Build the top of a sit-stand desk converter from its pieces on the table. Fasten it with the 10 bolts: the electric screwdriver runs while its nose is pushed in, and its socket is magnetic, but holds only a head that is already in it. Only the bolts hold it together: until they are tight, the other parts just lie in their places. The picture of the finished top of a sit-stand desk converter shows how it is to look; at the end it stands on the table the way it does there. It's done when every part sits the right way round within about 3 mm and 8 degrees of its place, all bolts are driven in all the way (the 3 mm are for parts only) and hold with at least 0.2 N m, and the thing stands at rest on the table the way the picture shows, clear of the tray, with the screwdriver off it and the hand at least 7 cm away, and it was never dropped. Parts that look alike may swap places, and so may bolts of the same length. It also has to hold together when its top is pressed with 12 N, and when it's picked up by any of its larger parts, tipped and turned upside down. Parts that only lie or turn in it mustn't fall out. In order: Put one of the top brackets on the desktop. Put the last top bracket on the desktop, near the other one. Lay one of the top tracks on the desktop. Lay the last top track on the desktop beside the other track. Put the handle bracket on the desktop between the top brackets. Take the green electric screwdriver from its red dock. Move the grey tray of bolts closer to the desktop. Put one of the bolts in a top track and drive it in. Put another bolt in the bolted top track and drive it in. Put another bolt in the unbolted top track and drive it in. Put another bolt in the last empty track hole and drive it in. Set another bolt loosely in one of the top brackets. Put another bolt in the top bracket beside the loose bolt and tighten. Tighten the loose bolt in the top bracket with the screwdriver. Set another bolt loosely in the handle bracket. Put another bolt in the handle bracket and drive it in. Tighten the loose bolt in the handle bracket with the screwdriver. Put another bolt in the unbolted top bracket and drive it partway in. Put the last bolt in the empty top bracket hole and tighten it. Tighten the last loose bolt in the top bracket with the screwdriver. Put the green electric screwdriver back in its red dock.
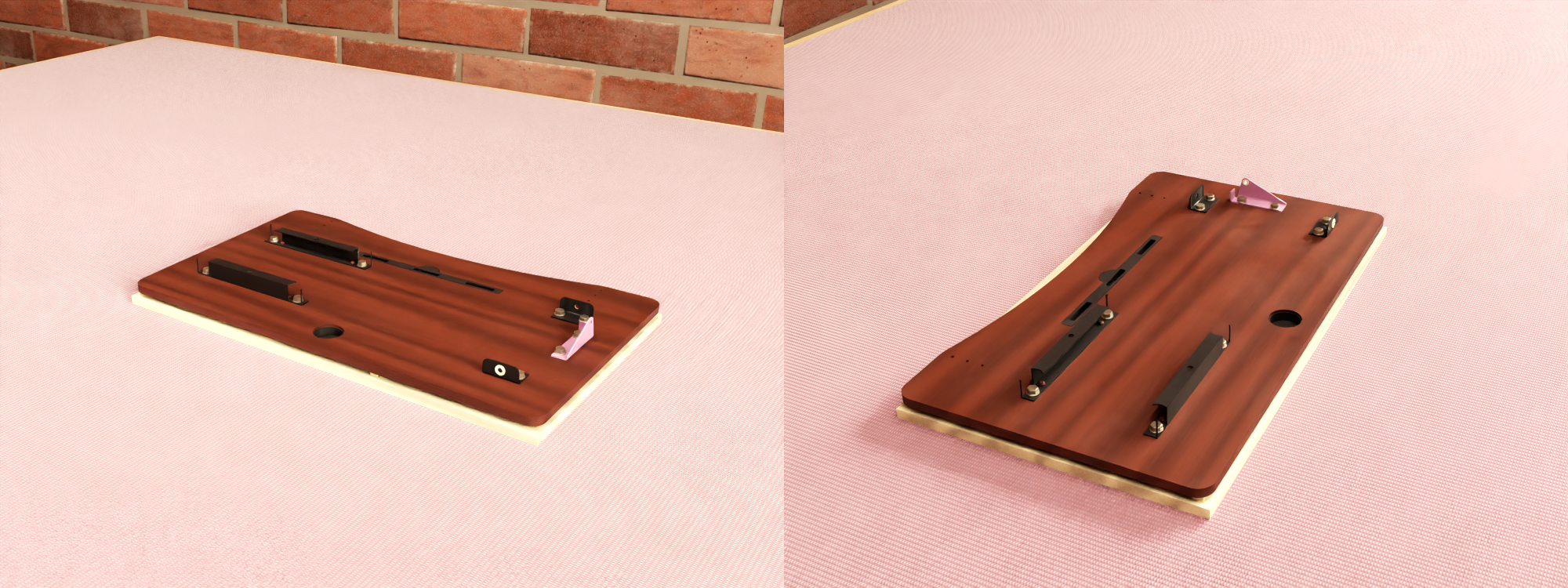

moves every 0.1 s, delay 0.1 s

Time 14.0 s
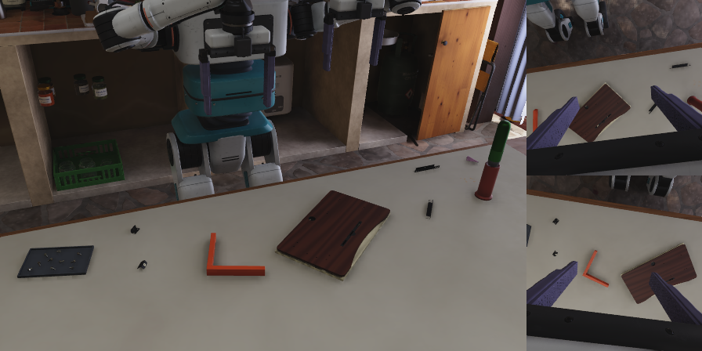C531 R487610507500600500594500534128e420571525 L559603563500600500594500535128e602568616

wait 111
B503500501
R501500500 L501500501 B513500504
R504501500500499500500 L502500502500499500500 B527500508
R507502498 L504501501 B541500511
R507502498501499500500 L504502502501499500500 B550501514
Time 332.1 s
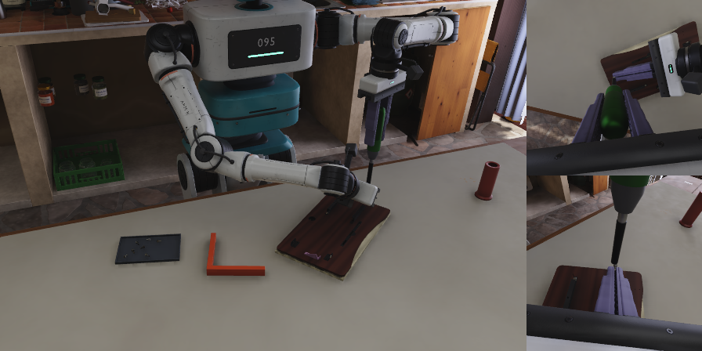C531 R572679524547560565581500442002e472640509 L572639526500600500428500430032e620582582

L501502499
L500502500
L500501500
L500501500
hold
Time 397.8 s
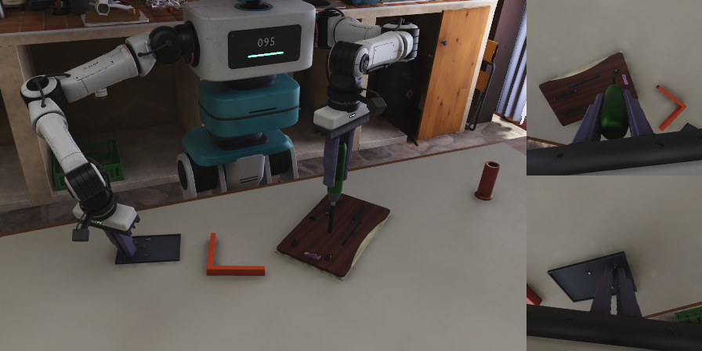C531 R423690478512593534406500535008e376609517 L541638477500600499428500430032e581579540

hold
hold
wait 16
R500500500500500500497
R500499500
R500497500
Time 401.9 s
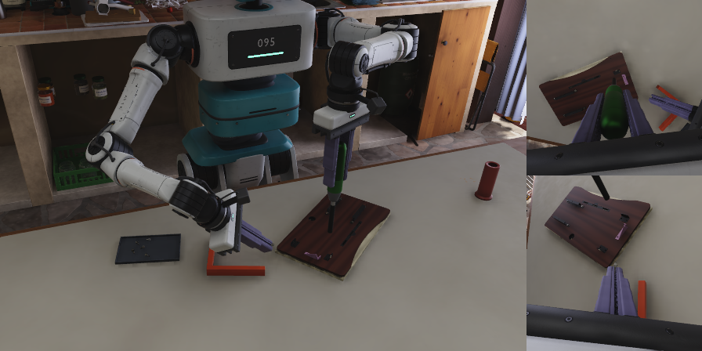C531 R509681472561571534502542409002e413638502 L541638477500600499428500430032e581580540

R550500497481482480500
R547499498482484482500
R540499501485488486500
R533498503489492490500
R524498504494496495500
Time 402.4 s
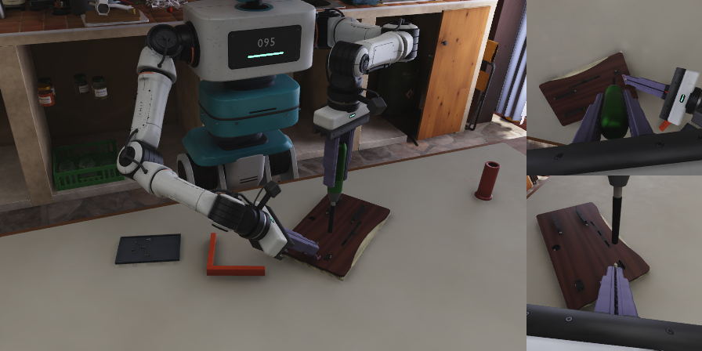C531 R534681472572561533539505408002e430642501 L541638477500600499428500430032e581580540

R516499505498499498500
R509499504
R505499503
R503499502
R501499501
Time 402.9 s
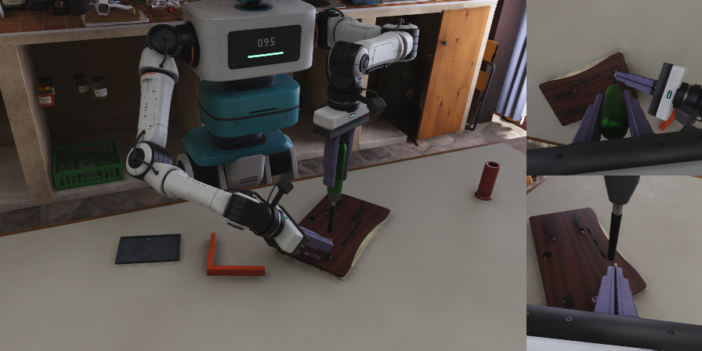C531 R541680473573560533541500409002e435643501 L541638477500600499428500430032e581580540

hold
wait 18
L500499500
L501500499
L502501497
L502502497
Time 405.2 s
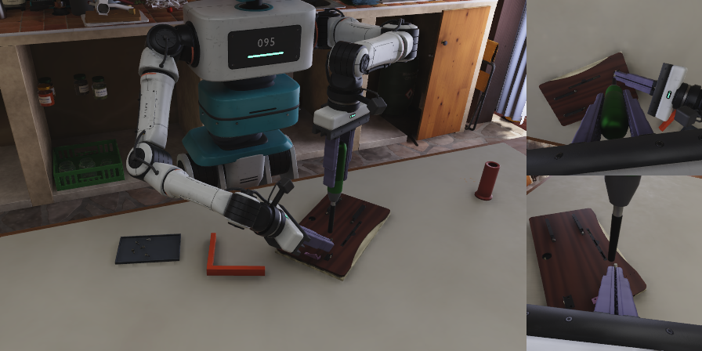C531 R541680474573560533541500409002e435643501 L541638476500600499428500430032e581580540

L502503497
R500500500 L501504497
R500499500 L501503498
L501502499
L501502499
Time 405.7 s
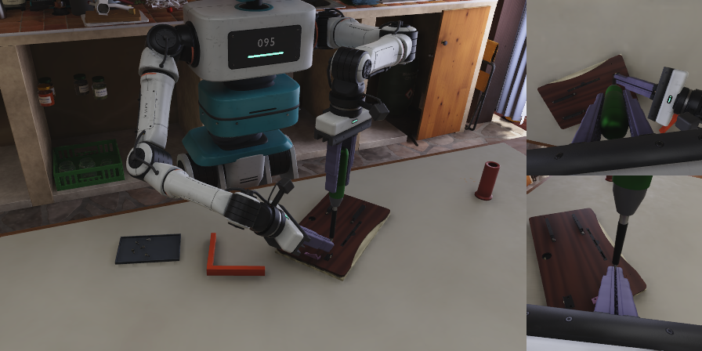C531 R541680473573560533541500409002e435643501 L542640475500600499428500430032e580581539

L500502500
hold
L500501501
hold
hold
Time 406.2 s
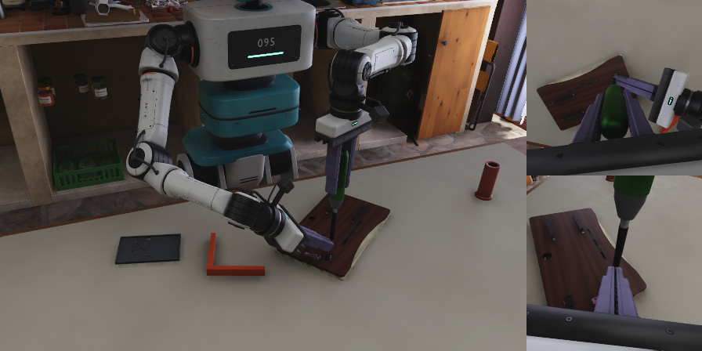C531 R541680474573560533541500409002e435643501 L542641475500600499428499430032e581581539

L500500500
hold
hold
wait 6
L500500500501502500500
L500500500501506500500
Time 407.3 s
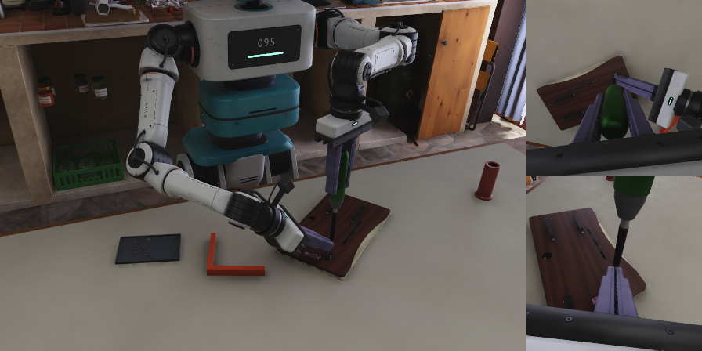C531 R541680474573560533541500409002e436643501 L542641475500600499428500430032e580581539

L500500501500512500500
L500500501499521500500
L500500500500529500500
R499501500 L500500500500533500500
L500500500500530500500
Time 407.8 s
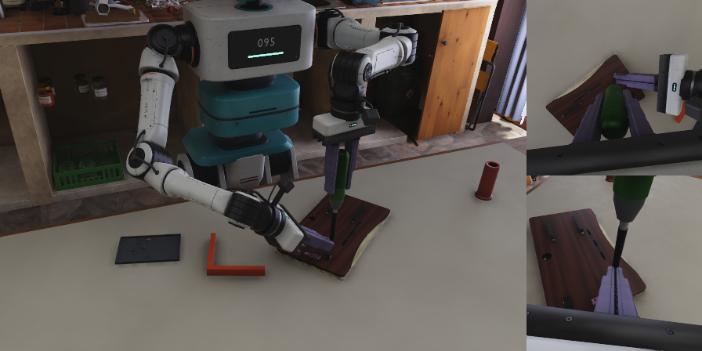C531 R541680473573560533541500409001e435643501 L542642475500600500407500462032e580582539

L500499500500518500500
L500499500500501500500
L500499500500482500500
L500499500500469500500
L500499500500461500500
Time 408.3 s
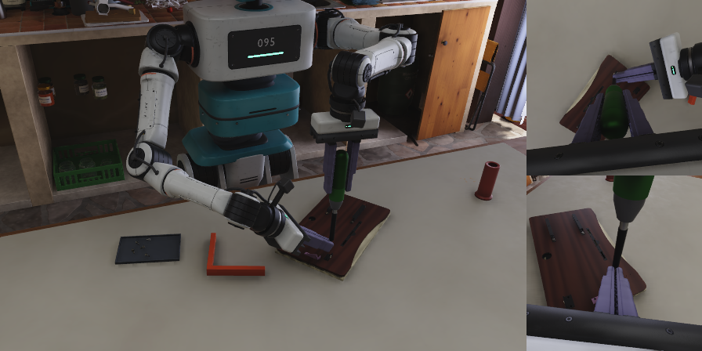C531 R541680473573560533541500409001e435643501 L542642475500600500404500472032e580582539

L500499500500457500500
L500499500500456500500
L500499500500458499500
L500499500500461499500
L500499500500468500500
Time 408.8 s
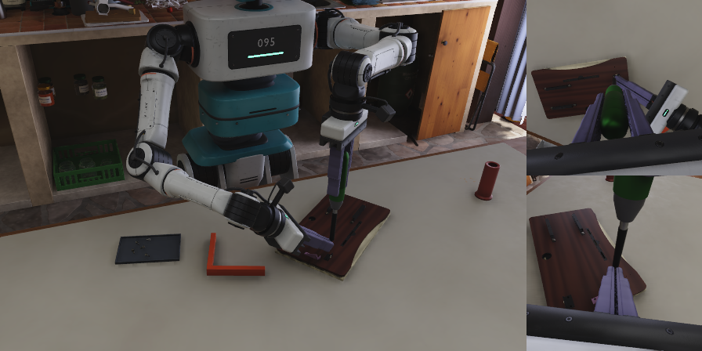C531 R541680473573560533541500409001e435643501 L542642474500600499453500412032e580581539

L500499500500483500500
L500499500500500500500
L500499500500518499500
L500499501500530499500
L500499501500533500500
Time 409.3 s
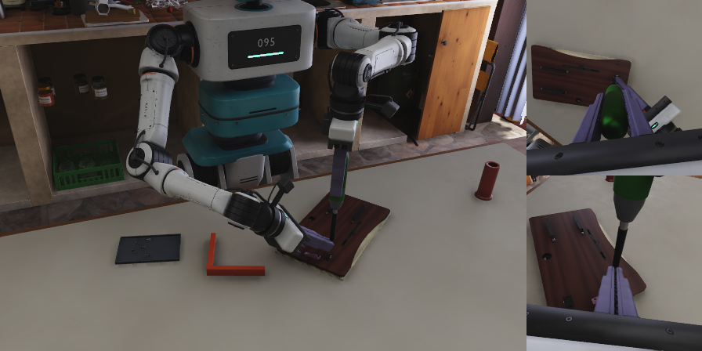C531 R541680473573560533541500409001e435643501 L542642474500600500463500407032e580581539

L501499500500529500500
L500499500500521500500
L500499500500513499500
L500499501500506499500
hold
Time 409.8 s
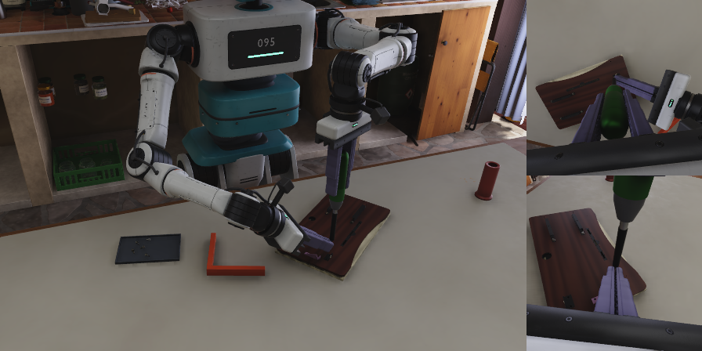C531 R541680473573560533541500409001e435643501 L542642475500600500428500430032e580582539

hold
hold
hold
L500499500
R500500500500500500514
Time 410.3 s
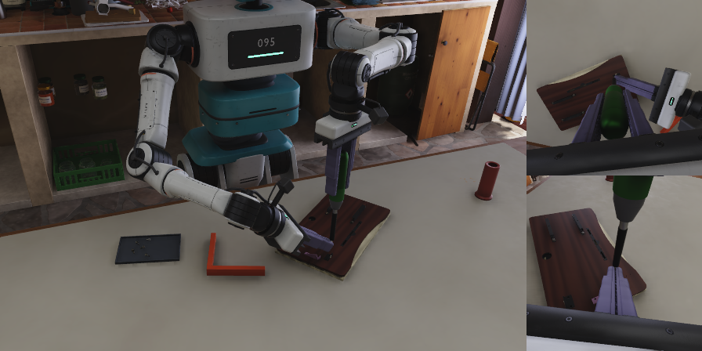C531 R541680473573560533541500409001e435643501 L542642475500600500428500430032e580582539

R500500500500500500509
hold
hold
hold
hold
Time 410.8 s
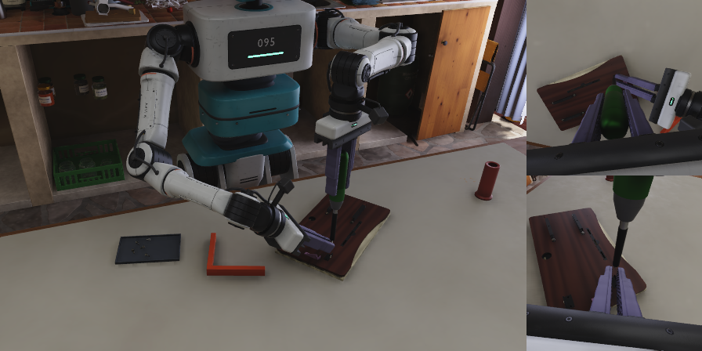C531 R541680473573560533541500409015e436643501 L542642475501600500428500430032e580582539

hold
hold
L500499500500500501500
hold
hold
R498500500
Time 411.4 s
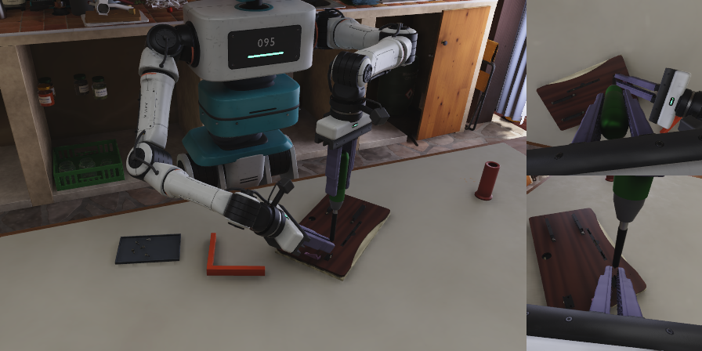C531 R541680473573560533541500409009e435643501 L542642475500600500428500430032e580582539

R496500499
R493500498
R490500498
R488499501
R488499506500500499500e488505506
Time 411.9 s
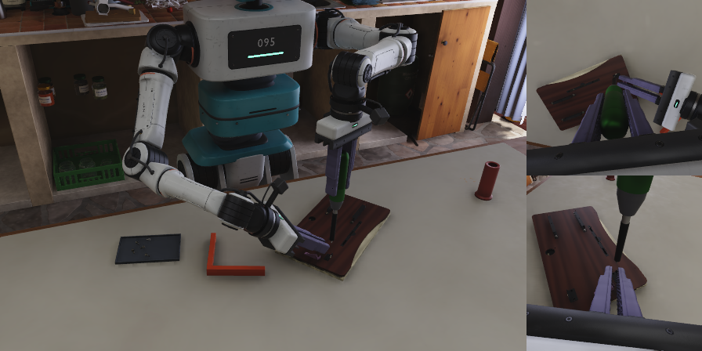C531 R536680473573560533541500409009e432643502 L542642475500600500428500430032e580582539

R489499512
R492499517501499499500 L499501501
R495502516 L499504501
R497505513500500499500 L500506500
R498508508 L500507500
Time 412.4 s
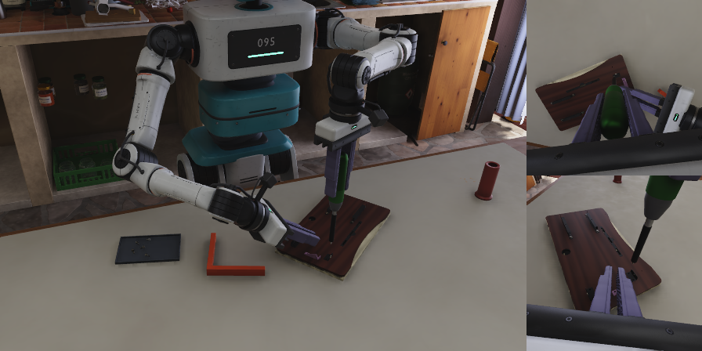C531 R533681481574558533541500409009e425646506 L542644475500600500428500430032e581583539

R499509504 L499508500
R499509502 L499507500
R500507500 L500506500
R500505500 L500504500
R500504500 L500503501
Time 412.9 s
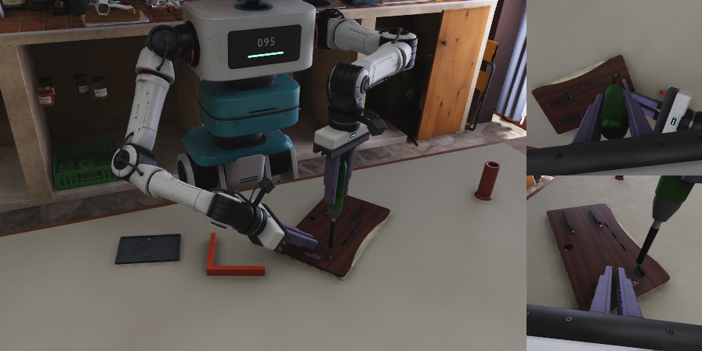C531 R532685482574558533541500409009e425648508 L542648475500600500428500430032e581585539

R500503500
R500502501 L500500500
hold
hold
R499502500
